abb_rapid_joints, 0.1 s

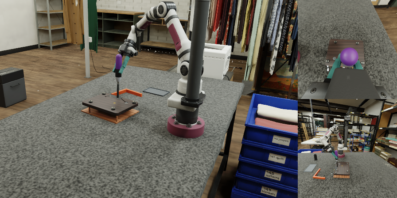R joints 31 34 89 10 91 -151, 406 -79 206, 11 61 -78, 98 -20 -3, 32. Camera -286 1144 587, 36 -86 -36, -92 -40 4
MoveAbsJ [30.9,33.7,89.0,9.7,91.1,-150.9], vmax, fine, tool0;
g_MoveTo 32.4;

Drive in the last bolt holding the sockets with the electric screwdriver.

MoveAbsJ [29.1,31.0,92.3,10.6,86.3,-148.4], vmax, fine, tool0;
g_MoveTo 0.0;
